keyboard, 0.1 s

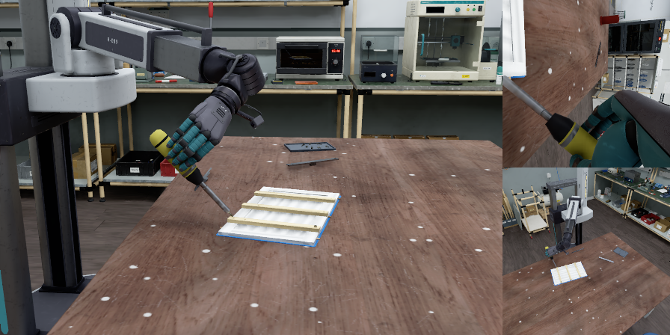R -135 268 1053, -72 69 -3, 8 5 -100, 28, tips 15 27 121, 21 71 123, 3 70 123, -13 70 119, -28 67 108. Base. Camera 1165, 0 26 97, 100 0 0

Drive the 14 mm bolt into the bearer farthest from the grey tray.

> f1 s1 x15
